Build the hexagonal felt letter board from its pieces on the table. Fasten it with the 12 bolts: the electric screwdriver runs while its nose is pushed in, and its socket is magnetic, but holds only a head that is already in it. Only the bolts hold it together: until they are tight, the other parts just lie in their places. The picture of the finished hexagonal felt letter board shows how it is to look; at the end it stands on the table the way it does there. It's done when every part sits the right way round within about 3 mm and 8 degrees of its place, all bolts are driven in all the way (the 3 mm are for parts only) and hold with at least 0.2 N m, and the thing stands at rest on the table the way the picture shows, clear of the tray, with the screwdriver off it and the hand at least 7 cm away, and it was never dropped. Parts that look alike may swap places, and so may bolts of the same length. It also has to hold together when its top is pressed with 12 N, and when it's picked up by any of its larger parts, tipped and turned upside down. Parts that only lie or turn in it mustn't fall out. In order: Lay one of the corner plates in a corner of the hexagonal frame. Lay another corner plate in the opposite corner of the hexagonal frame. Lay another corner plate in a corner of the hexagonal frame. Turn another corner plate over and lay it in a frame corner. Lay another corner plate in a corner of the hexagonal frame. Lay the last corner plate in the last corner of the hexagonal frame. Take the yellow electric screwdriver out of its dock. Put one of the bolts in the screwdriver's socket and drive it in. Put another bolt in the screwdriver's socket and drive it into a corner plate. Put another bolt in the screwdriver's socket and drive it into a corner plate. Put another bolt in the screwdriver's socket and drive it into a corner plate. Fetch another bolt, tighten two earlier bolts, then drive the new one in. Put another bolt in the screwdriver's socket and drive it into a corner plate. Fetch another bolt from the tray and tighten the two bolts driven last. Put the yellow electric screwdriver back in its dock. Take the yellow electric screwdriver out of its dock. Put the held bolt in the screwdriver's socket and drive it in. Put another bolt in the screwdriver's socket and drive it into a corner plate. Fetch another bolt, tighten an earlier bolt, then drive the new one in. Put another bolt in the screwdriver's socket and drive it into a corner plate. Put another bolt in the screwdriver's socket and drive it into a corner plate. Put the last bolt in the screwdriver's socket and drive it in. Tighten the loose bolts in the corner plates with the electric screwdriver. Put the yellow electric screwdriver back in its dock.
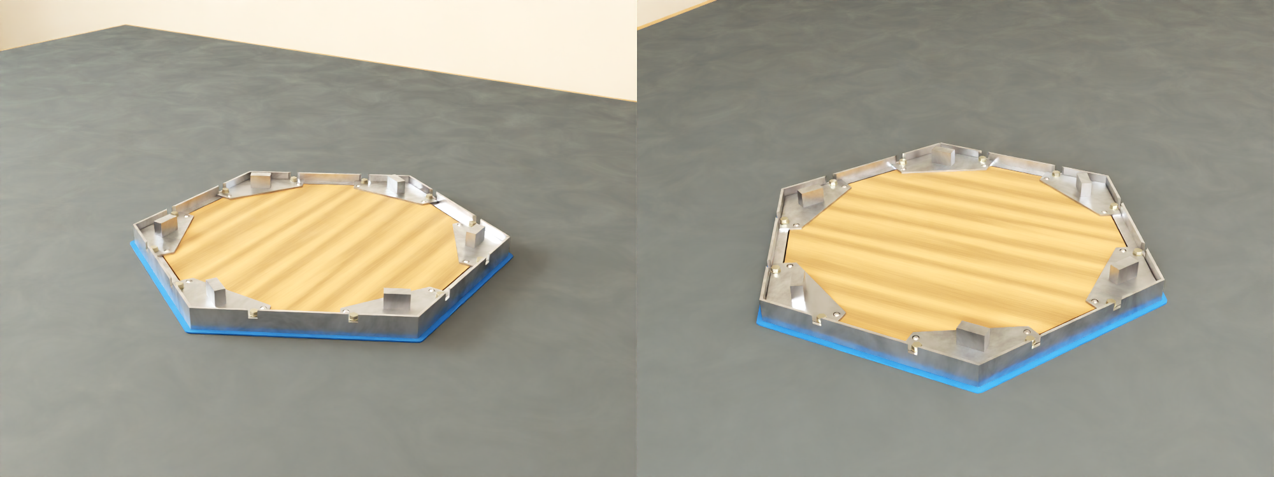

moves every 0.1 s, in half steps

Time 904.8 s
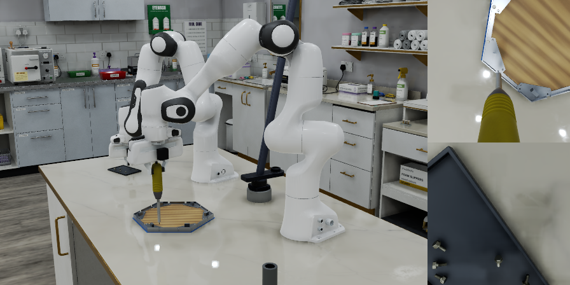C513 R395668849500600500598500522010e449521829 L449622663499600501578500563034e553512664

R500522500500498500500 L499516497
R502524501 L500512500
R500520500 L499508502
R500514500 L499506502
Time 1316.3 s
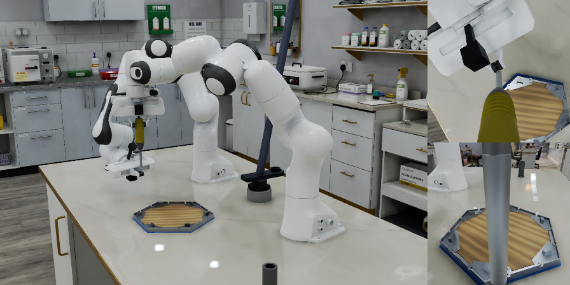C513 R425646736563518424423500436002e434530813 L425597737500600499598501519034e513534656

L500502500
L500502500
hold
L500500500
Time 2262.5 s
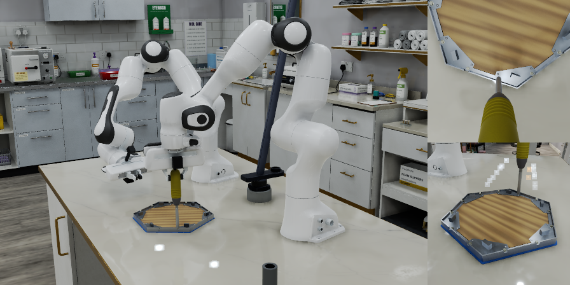C513 R421650741562526426423500436010e429536830 L464628663499600505596499528034e562511665

hold
hold
hold
hold
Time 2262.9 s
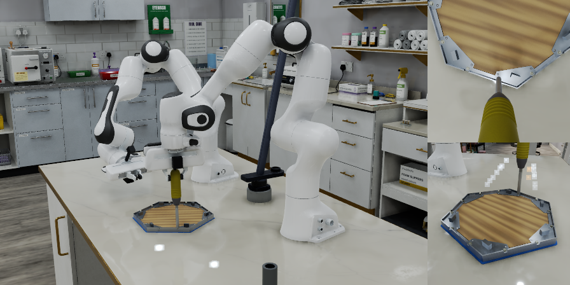C513 R421650741562526426423500436010e429536830 L464628663499600505596499528034e562511665

hold
hold
hold
hold
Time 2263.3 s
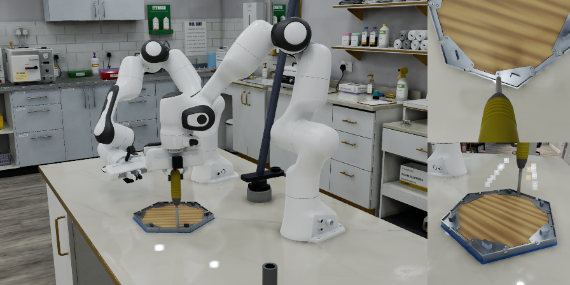C513 R421650741562526426423500436010e429536830 L464628663499600505596499528034e562511665

hold
hold
hold
hold
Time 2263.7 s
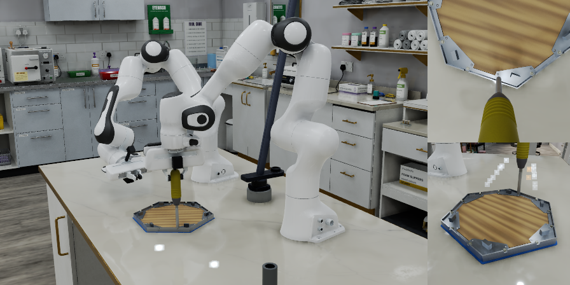C513 R421650741562526426423500436010e429536830 L464628663499600505596499528034e562511665

hold
hold
hold
hold
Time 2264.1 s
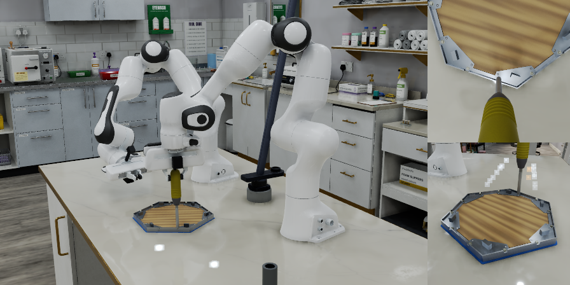C513 R421650741562526426423500436010e429536830 L464628663499600505596499528034e562511665

hold
hold
hold
hold
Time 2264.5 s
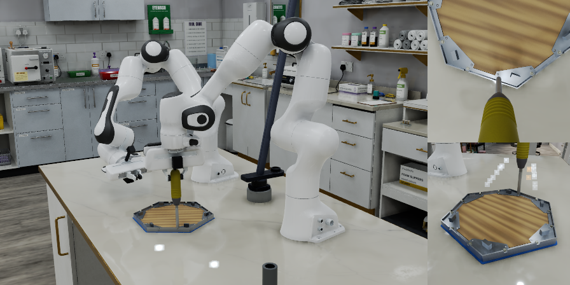C513 R421650741562526426423500436010e429536830 L464628663499600505596499528034e562511665

hold
hold
hold
hold
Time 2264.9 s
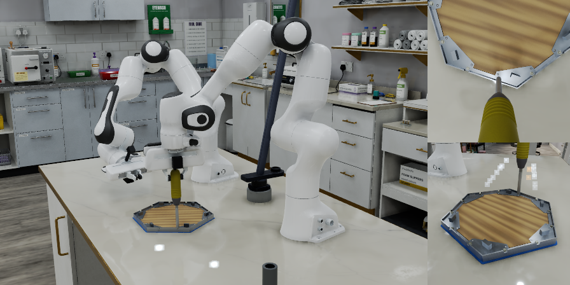C513 R421650741562526426423500436010e429536830 L464628663499600505596499528034e562511665

hold
hold
hold
hold
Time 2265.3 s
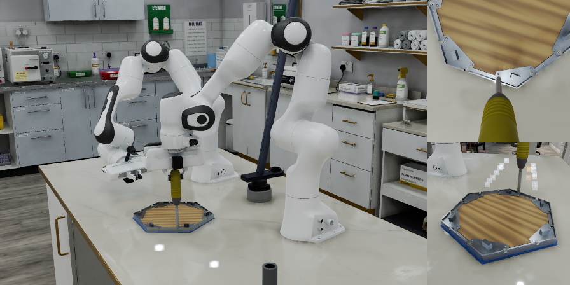C513 R421650741562526426423500436010e429536830 L464628663499600505596499528034e562511665

hold
hold
hold
hold
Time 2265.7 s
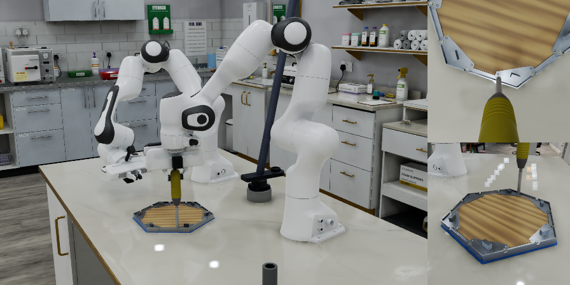C513 R421650741562526426423500436010e429536830 L464628663499600505596499528034e562511665

hold
hold
hold
hold
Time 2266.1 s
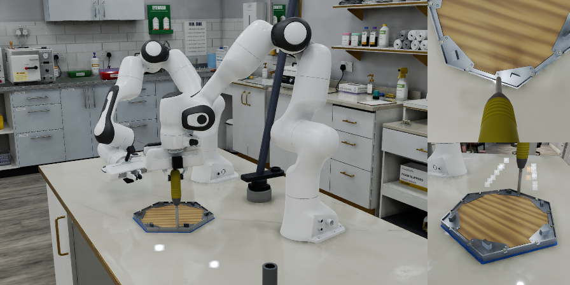C513 R421650741562526426423500436010e429536830 L464628663499600505596499528034e562511665

hold
hold
hold
hold
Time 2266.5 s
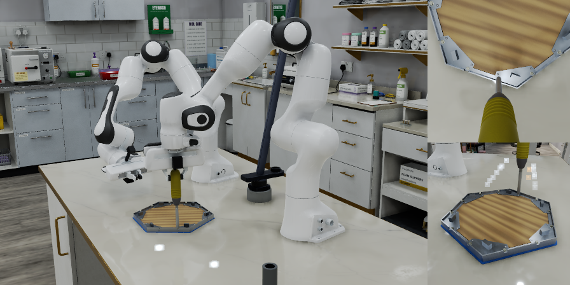C513 R421650741562526426423500436010e429536830 L464628663499600505596499528034e562511665

hold
hold
hold
hold
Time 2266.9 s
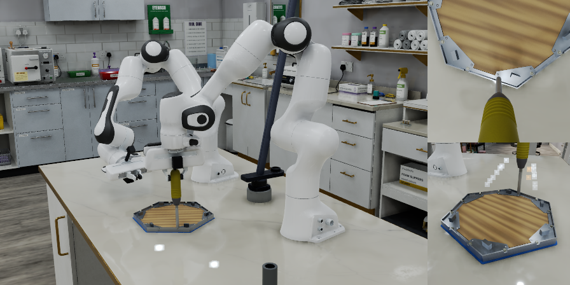C513 R421650741562526426423500436010e429536830 L464628663499600505596499528034e562511665

hold
hold
hold
hold
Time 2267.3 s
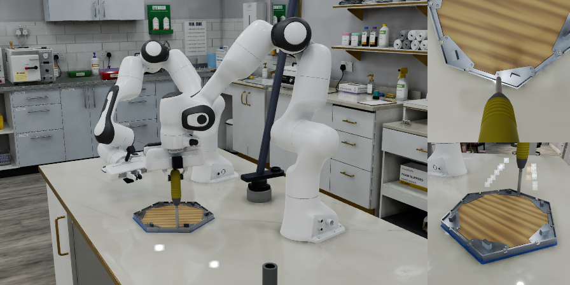C513 R421650741562526426423500436010e429536830 L464628663499600505596499528034e562511665

hold
hold
hold
hold
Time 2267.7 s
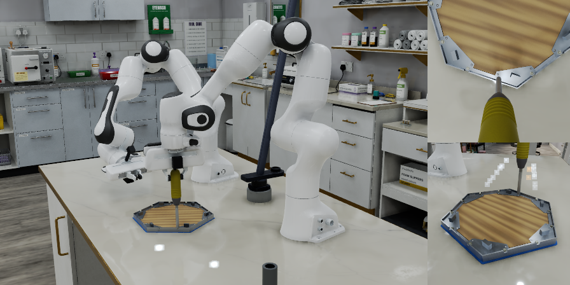C513 R421650741562526426423500436010e429536830 L464628663499600505596499528034e562511665

hold
hold
hold
hold
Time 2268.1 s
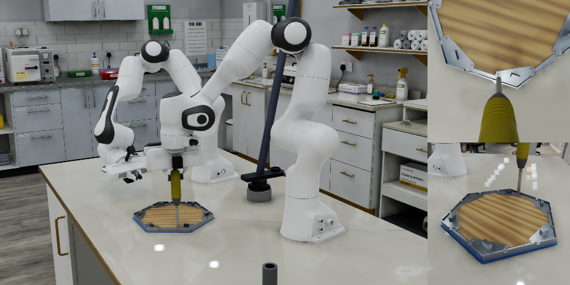C513 R421650741562526426423500436010e429536830 L464628663499600505596499528034e562511665

hold
hold
hold
hold
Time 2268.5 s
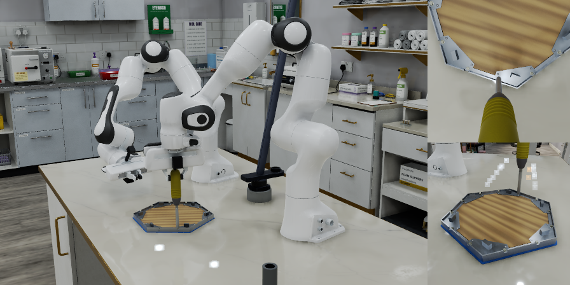C513 R421650741562526426423500436010e429536830 L464628663499600505596499528034e562511665

hold
hold
hold
hold
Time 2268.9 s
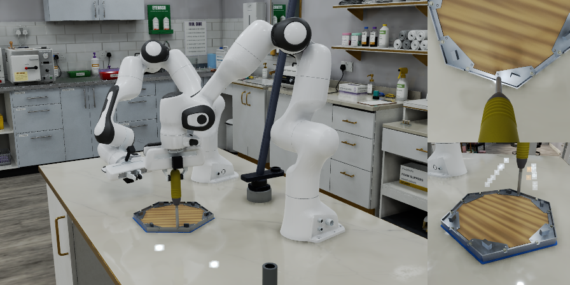C513 R421650741562526426423500436010e429536830 L464628663499600505596499528034e562511665

hold
hold
hold
hold
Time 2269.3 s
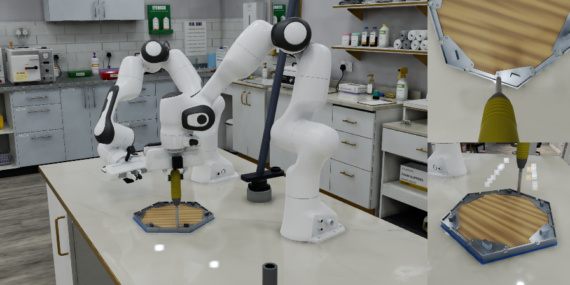C513 R421650741562526426423500436010e429536830 L464628663499600505596499528034e562511665

hold
hold
hold
hold
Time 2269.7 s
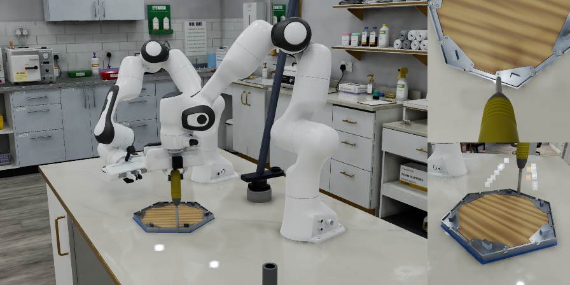C513 R421650741562526426423500436010e429536830 L464628663499600505596499528034e562511665

hold
hold
hold
hold
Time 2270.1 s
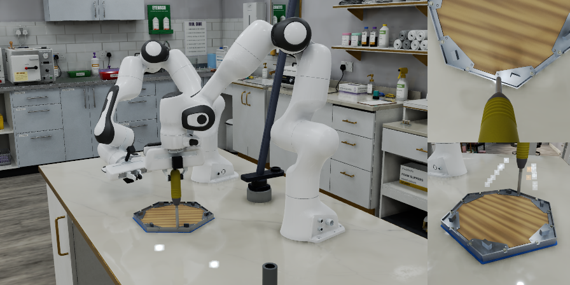C513 R421650741562526426423500436010e429536830 L464628663499600505596499528034e562511665

L502508501
L502510501
hold
L501502498
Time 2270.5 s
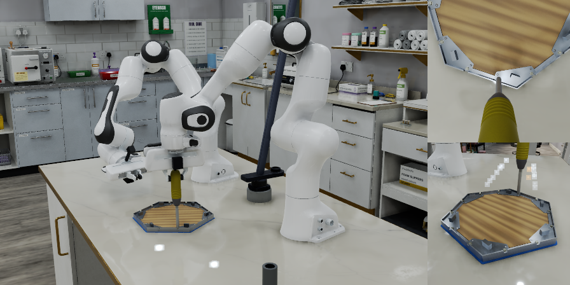C513 R421650741562526426423500436010e429536830 L465629663500600505596499528034e562511665

L501500498
hold
hold
L500500500
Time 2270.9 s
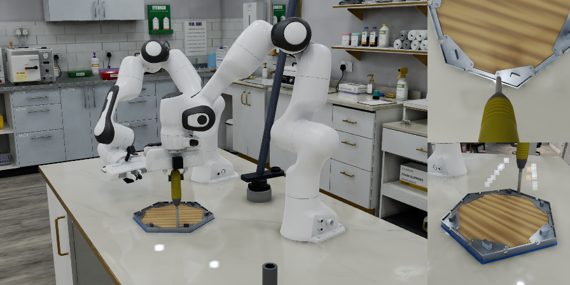C513 R421650741562526426423500436010e429536830 L465628662499600504596500528034e562511665

hold
hold
hold
hold
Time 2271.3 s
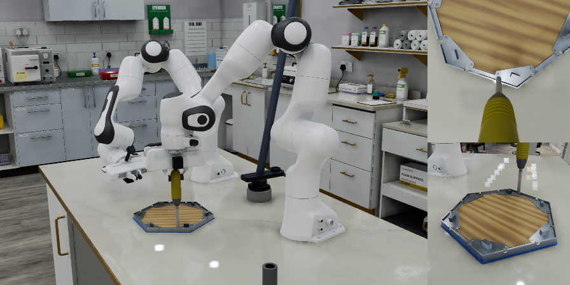C513 R421650741562526426423500436010e429536830 L465628662499600505596500528034e562511665

hold
hold
hold
hold
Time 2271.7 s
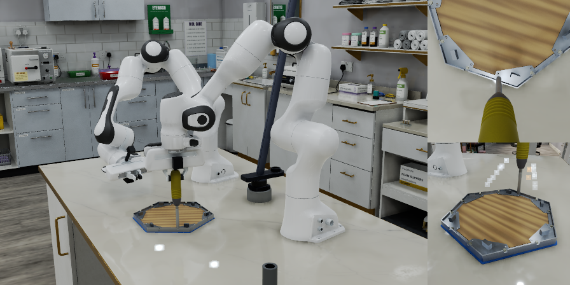C513 R421650741562526426423500436010e429536830 L465628662499600505596499528034e562511665

hold
hold
hold
hold
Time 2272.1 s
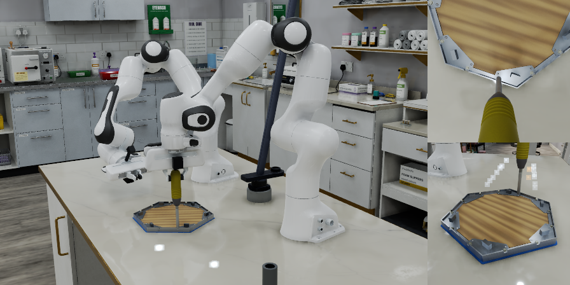C513 R421650741562526426423500436010e429536830 L465628662499600505596500528034e562511665

hold
hold
hold
hold
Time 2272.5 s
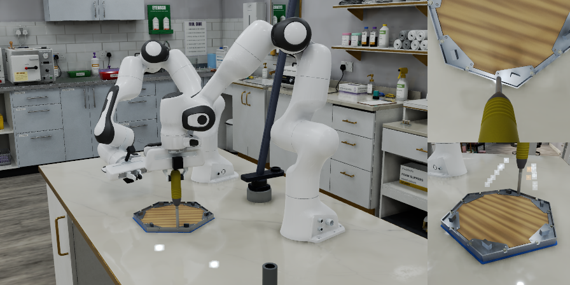C513 R421650741562526426423500436010e429536830 L465628662499600505596499528034e562511665

hold
hold
hold
hold
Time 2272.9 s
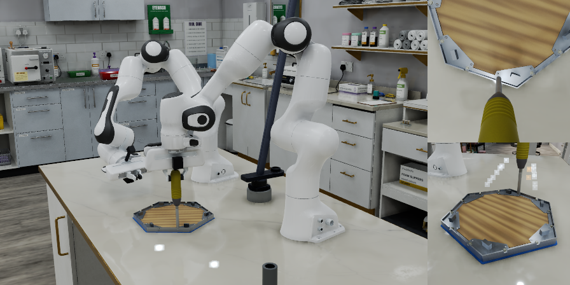C513 R421650741562526426423500436010e429536830 L465628662499600505596500528034e562511665

hold
hold
hold
hold
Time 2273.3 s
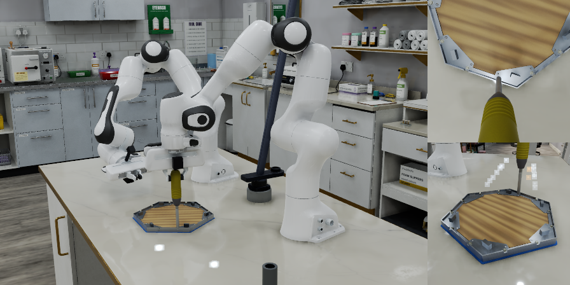C513 R421650741562526426423500436010e429536830 L465628662499600505596500528034e562511665

hold
hold
hold
hold
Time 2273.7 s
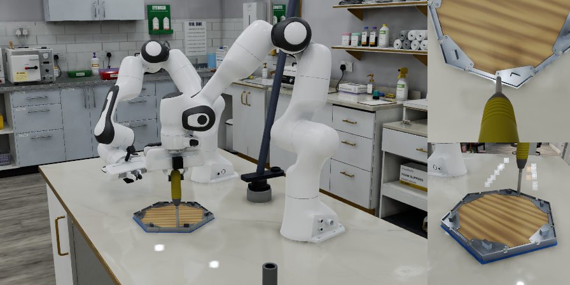C513 R421650741562526426423500436010e429536830 L465628662499600505596500528034e562511665

hold
hold
hold
hold
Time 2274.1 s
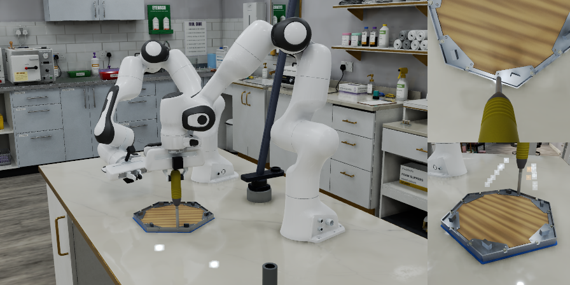C513 R421650741562526426423500436010e429536830 L465628662499600505596499528034e562511665

hold
hold
hold
hold
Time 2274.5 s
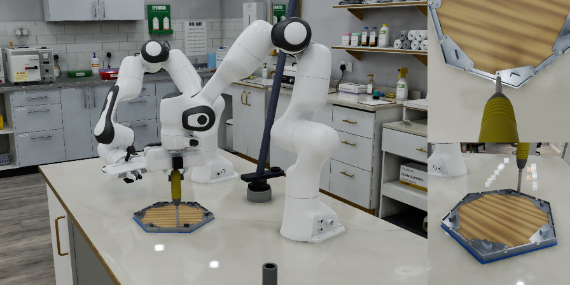C513 R421650741562526426423500436010e429536830 L465628662499600505596499528034e562511665

hold
hold
hold
hold
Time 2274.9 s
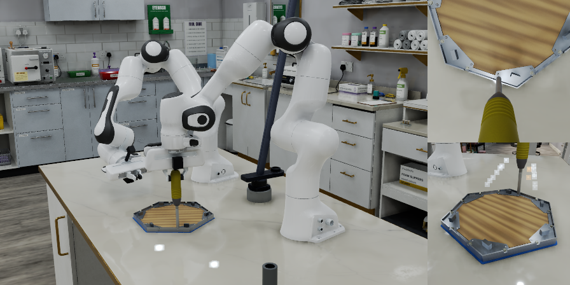C513 R421650741562526426423500436010e429536830 L465628662499600505596499528034e562511665

hold
hold
hold
hold
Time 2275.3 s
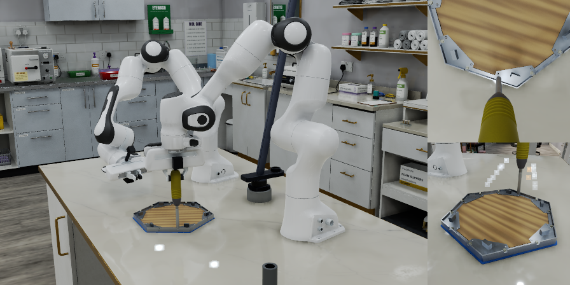C513 R421650741562526426423500436010e429536830 L465628662499600505596499528034e562511665

hold
hold
hold
hold
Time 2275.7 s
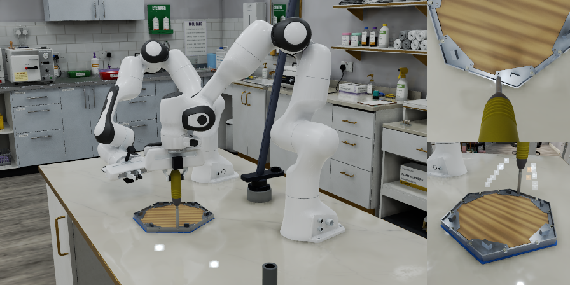C513 R421650741562526426423500436010e429536830 L465628662499600505596499528034e562511665

hold
hold
hold
hold
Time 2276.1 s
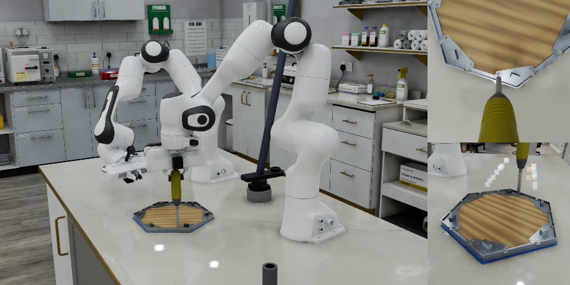C513 R421650741562526426423500436010e429536830 L465628662499600505596499528034e562511665

hold
hold
hold
hold
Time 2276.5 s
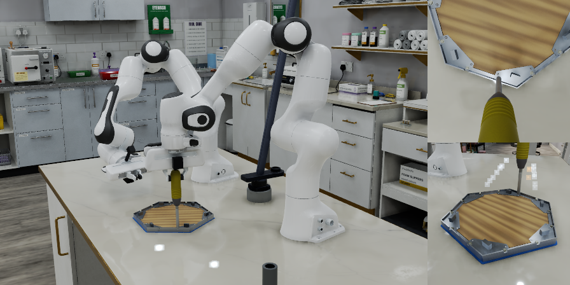C513 R421650741562526426423500436010e429536830 L465628662499600505596499528034e562511665

hold
hold
hold
L499502502
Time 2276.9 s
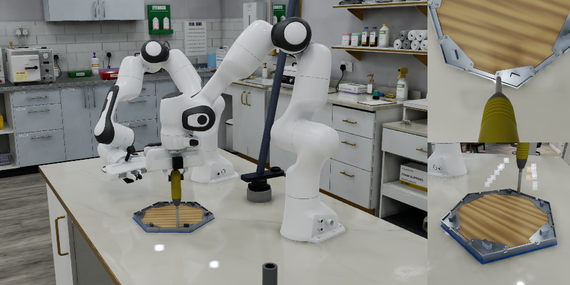C513 R421650741562526426423500436010e429536830 L465628662499600505596499528034e562511665

L499504502
L500508500
L500512500
hold
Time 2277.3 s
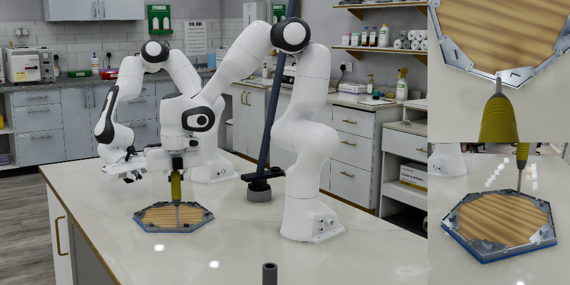C513 R421650741562526426423500436010e429536830 L465629662499600504596499528034e561511664

L500502500
L502498501
L502498501
L502498501
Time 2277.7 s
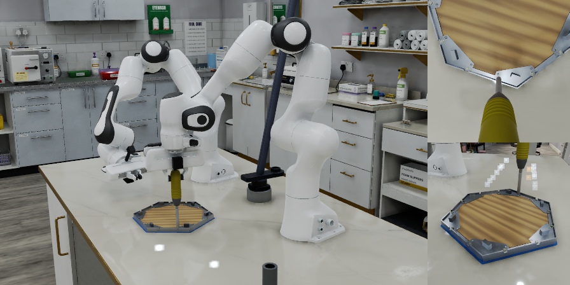C513 R421650741562526426423500436010e429536830 L465628663499600504596499528034e562511665

hold
hold
hold
hold
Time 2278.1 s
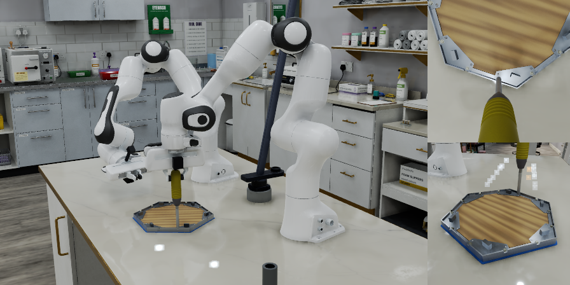C513 R421650741562526426423500436010e429536830 L465628663499600505596500528034e562511665

hold
hold
hold
hold
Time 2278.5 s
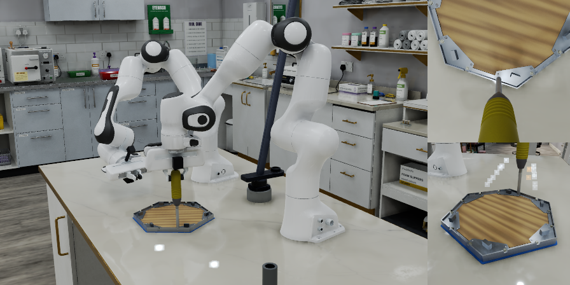C513 R421650741562526426423500436010e429536830 L465628663499600505596500528034e562511665

hold
hold
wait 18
L500504500
L500512500
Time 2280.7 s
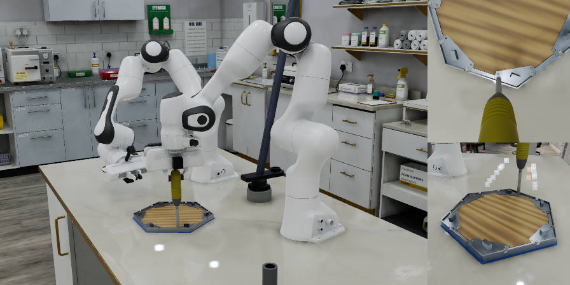C513 R421650741562526426423500436010e429536830 L465629663499600504596499528034e562511665

hold
L500500500
L500496500
L500498500
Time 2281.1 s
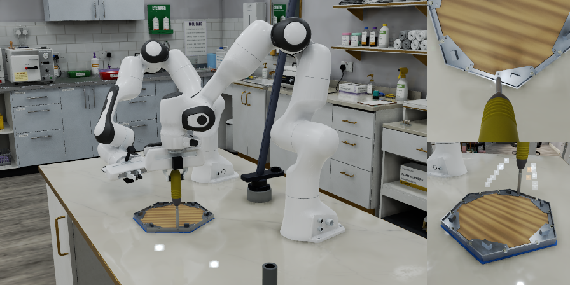C513 R421650741562526426423500436010e429536830 L465628662499600505596499528034e562511665

hold
hold
hold
hold
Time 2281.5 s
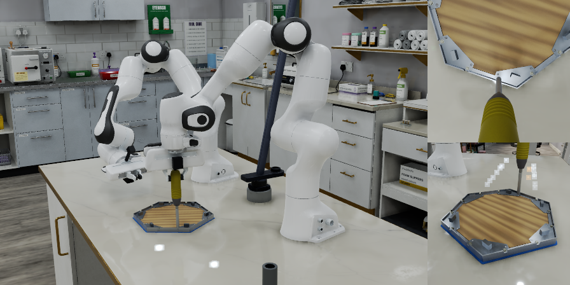C513 R421650741562526426423500436010e429536830 L465628663499600505596499528034e562511665

hold
hold
hold
hold
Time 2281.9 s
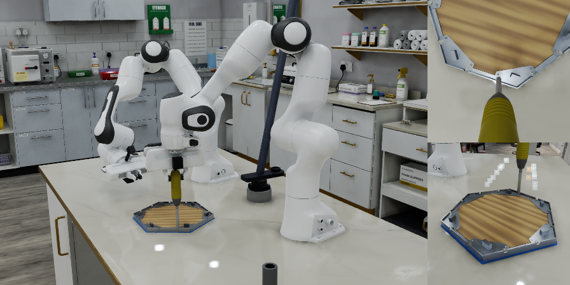C513 R421650741562526426423500436010e429536830 L465628663499600505596499528034e562511665

hold
hold
hold
hold
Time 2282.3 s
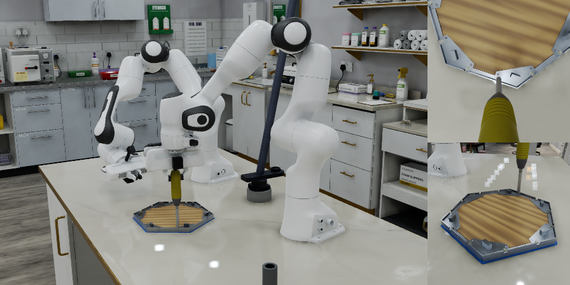C513 R421650741562526426423500436010e429536830 L465628663499600505596499528034e562511665

hold
hold
hold
hold
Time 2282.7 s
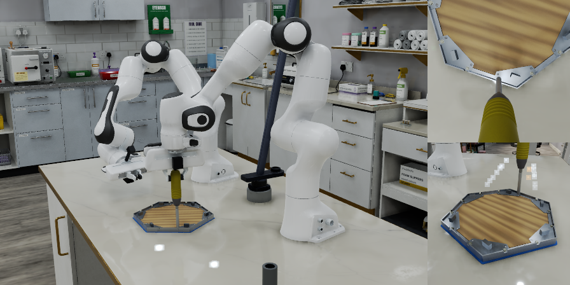C513 R421650741562526426423500436010e429536830 L465628663499600505596499528034e562511665

hold
hold
hold
hold
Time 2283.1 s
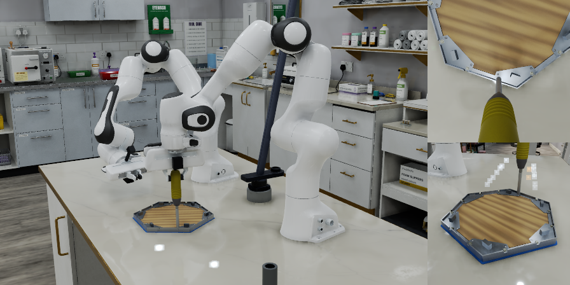C513 R421650741562526426423500436010e429536830 L465628663499600505596499528034e562511665

hold
hold
hold
hold
